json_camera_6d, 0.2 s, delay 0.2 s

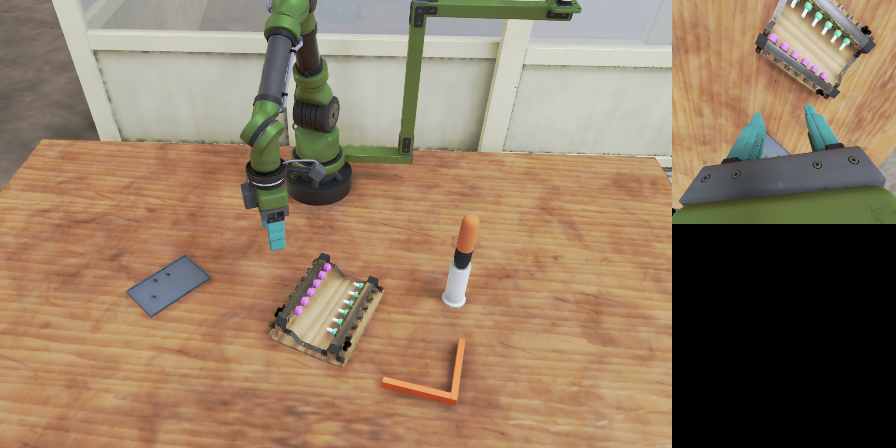R -118 15 1030, 0 74 67, 31 64 -71, 56. Camera 884, 0 -74 -68
{"arm": {"position": [-0.118, 0.015, 1.030], "rotation": [0.951, -0.208, 0.228, 0.309, 0.638, -0.706], "gripper": 0.056}}

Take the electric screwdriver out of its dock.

{"arm": {"position": [-0.033, -0.004, 1.005], "rotation": [0.660, -0.512, 0.550, 0.751, 0.442, -0.490], "gripper": 0.056}}
